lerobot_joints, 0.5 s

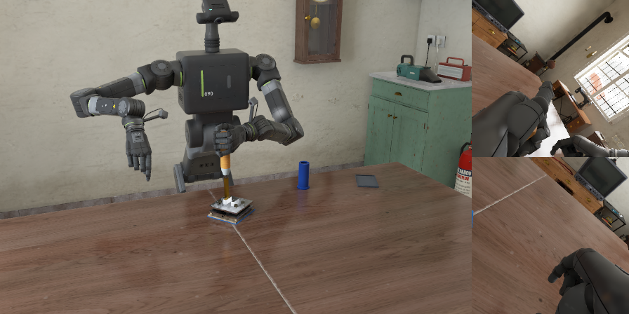R joints 54 71 -51 108 59 -63 35, 500 -367 152, 0 1 -100, 100 2 0, 30, tips 16 16 124, 15 78 125, 6 44 74, -10 40 66, -22 39 59. L joints 46 7 -45 85 78 -29 50, 521 -171 262, -23 -97 -3, -97 23 2, 0, tips 54 -100 78, 22 -35 71, 5 -31 66, -11 -33 70, -30 -50 78. Torso joints 277. Base. Camera 1864 -495 671, -90 29 -33, 31 95 -2
{"right_j1.pos": 53.8, "right_j2.pos": 70.8, "right_j3.pos": -51.2, "right_j4.pos": 107.6, "right_j5.pos": 58.8, "right_j6.pos": -63.1, "right_j7.pos": 35.0, "right_grip.pos": 31, "right_thumb_x.pos": 15.6, "right_thumb_y.pos": 15.6, "right_thumb_z.pos": 124.2, "right_index_x.pos": 15.3, "right_index_y.pos": 77.8, "right_index_z.pos": 125.1, "right_middle_x.pos": 6.3, "right_middle_y.pos": 43.8, "right_middle_z.pos": 74.0, "right_ring_x.pos": -9.8, "right_ring_y.pos": 40.5, "right_ring_z.pos": 65.6, "right_little_x.pos": -21.6, "right_little_y.pos": 39.3, "right_little_z.pos": 59.0, "left_j1.pos": 45.9, "left_j2.pos": 7.0, "left_j3.pos": -45.0, "left_j4.pos": 84.5, "left_j5.pos": 78.4, "left_j6.pos": -29.1, "left_j7.pos": 50.0, "left_grip.pos": 0, "left_thumb_x.pos": 54.4, "left_thumb_y.pos": -99.6, "left_thumb_z.pos": 77.5, "left_index_x.pos": 21.7, "left_index_y.pos": -35.5, "left_index_z.pos": 71.3, "left_middle_x.pos": 5.1, "left_middle_y.pos": -31.1, "left_middle_z.pos": 65.8, "left_ring_x.pos": -10.8, "left_ring_y.pos": -33.2, "left_ring_z.pos": 69.6, "left_little_x.pos": -29.6, "left_little_y.pos": -50.3, "left_little_z.pos": 78.1, "t1.pos": 276.9, "forward.pos": 0.0, "left.pos": 0.0, "turn_left.pos": 0.0}

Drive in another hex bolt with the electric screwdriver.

{"right_j1.pos": 53.8, "right_j2.pos": 70.8, "right_j3.pos": -51.2, "right_j4.pos": 107.5, "right_j5.pos": 58.8, "right_j6.pos": -63.1, "right_j7.pos": 35.0, "right_grip.pos": 32, "right_thumb_x.pos": 15.3, "right_thumb_y.pos": 15.3, "right_thumb_z.pos": 124.2, "right_index_x.pos": 15.0, "right_index_y.pos": 78.0, "right_index_z.pos": 125.2, "right_middle_x.pos": 6.3, "right_middle_y.pos": 44.0, "right_middle_z.pos": 73.6, "right_ring_x.pos": -9.6, "right_ring_y.pos": 40.6, "right_ring_z.pos": 65.0, "right_little_x.pos": -21.5, "right_little_y.pos": 39.7, "right_little_z.pos": 59.3, "left_j1.pos": 45.3, "left_j2.pos": 6.9, "left_j3.pos": -44.9, "left_j4.pos": 83.9, "left_j5.pos": 79.5, "left_j6.pos": -28.8, "left_j7.pos": 48.4, "left_grip.pos": 0, "left_thumb_x.pos": 54.9, "left_thumb_y.pos": -99.5, "left_thumb_z.pos": 77.7, "left_index_x.pos": 21.8, "left_index_y.pos": -37.5, "left_index_z.pos": 66.2, "left_middle_x.pos": 5.1, "left_middle_y.pos": -34.4, "left_middle_z.pos": 60.4, "left_ring_x.pos": -11.1, "left_ring_y.pos": -35.6, "left_ring_z.pos": 67.0, "left_little_x.pos": -29.5, "left_little_y.pos": -50.9, "left_little_z.pos": 77.4, "t1.pos": 276.8, "forward.pos": 0.0, "left.pos": -0.1, "turn_left.pos": 0.0}
